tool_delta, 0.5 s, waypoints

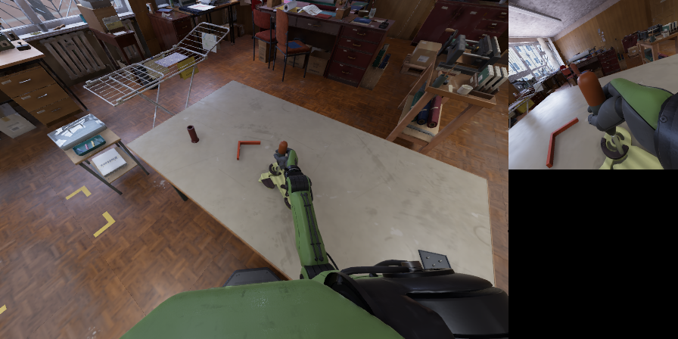R 99 580 505, -59 51 63, 68 -11 73, 1, tips 15 46 121, 23 63 123, 7 60 123, -10 45 57. Base. Head -5 54. Camera 1488, 0 81 59, 100 0 0

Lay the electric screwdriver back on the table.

R500507511504492507499t495519490i499495499m499492495r500499499 B500500500
